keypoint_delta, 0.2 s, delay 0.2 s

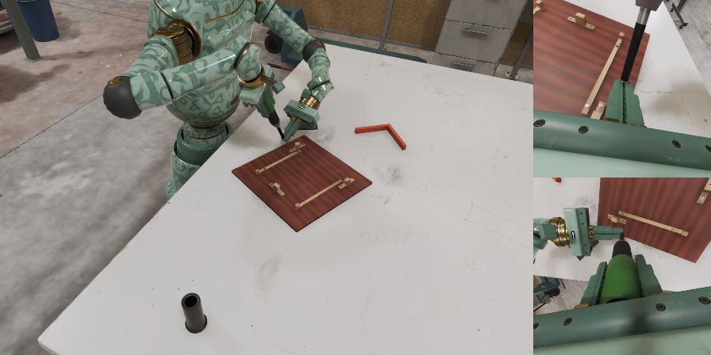R 6 580 929, 30 89 34, -37 43 -82, 36. L 66 735 995, -56 54 -63, -75 0 66, 2. Base. Camera 792, 0 68 74, 100 0 0

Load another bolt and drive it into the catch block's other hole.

R501503502486516471513485529 L499497500503499495496498501 B500500500
